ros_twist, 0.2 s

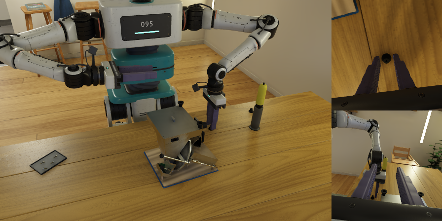R 351 -39 344, -2 100 -7, 100 2 0, 44. L 299 248 26, 0 0 -100, -100 -1 0, 30. Base. Camera 1229 -258 753, -81 25 -53, 30 96 0

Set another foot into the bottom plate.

right_twist: {linear: {x: 0.000, y: 0.000, z: 0.000}, angular: {x: 0.00, y: 0.00, z: 0.00}}
right_gripper: {position: 0.044}
left_twist: {linear: {x: 0.000, y: 0.000, z: 0.000}, angular: {x: 0.00, y: 0.00, z: 0.00}}
left_gripper: {position: 0.027}
cmd_vel: {linear: {x: 0.000, y: 0.000}, angular: {z: 0.00}}
